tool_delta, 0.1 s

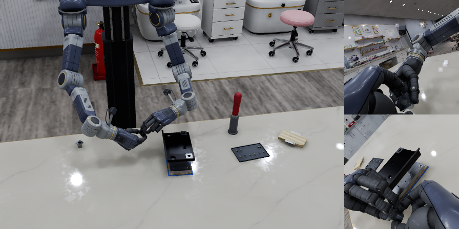R -107 1052 1360, 55 39 74, 68 29 -67, 7, tips 17 31 124, 17 61 125, 7 45 62, -10 42 56, -21 42 51. L -90 1036 1371, -62 75 -23, 44 58 69, 32, tips 15 -23 125, 23 -69 126, 6 -70 126, -10 -40 66, -21 -39 59. Base. Camera 1149, 1 57 82, 100 -2 0

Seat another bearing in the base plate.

R500500500500500500493t502517495i502483494m500500500r500499500l500500500 L500500500500500500490t500494500i500506500m500506500r500500500l500500500 B500500500
